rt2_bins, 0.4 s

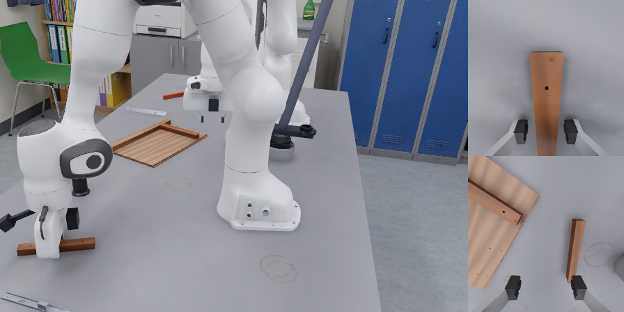R 235 0 107, 0 0 -100, -97 -26 0, 60. L 438 635 16, -2 2 -100, 39 -92 -2, 43. Camera -71 1325 632, 15 -89 -44, -98 -19 5

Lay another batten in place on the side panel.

0 128 128 128 128 128 128 63 128 128 128 128 128 128 244
